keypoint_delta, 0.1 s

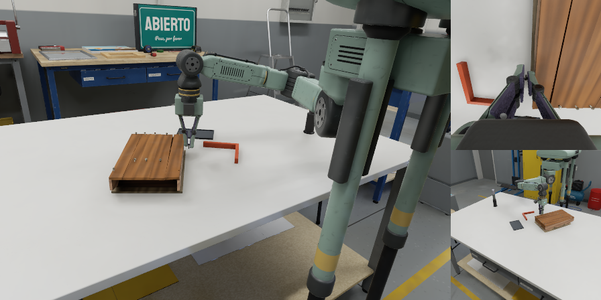R -97 383 935, 0 100 0, -100 0 -8, 5. Base. Camera 460, 2 40 92, 100 -5 0

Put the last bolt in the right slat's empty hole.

R496500499504500500495500500 B500500500
